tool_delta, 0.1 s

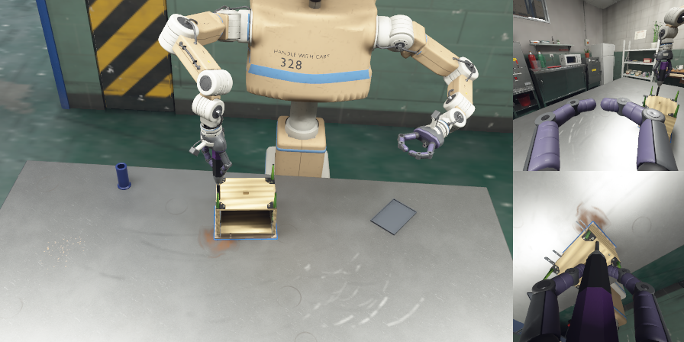R -86 1138 1298, 8 99 9, -73 0 69, 27, tips 0 -26 145, 0 18 146. L 471 1057 1287, -74 0 -68, -68 -1 74, 5, tips 0 11 130, 0 -11 131. Base. Camera 1416, 2 66 75, 100 -3 0

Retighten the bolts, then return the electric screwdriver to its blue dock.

R500501504500500500485t500526489i500463478 L500500500500500500499t500500500i500500500 B500500500
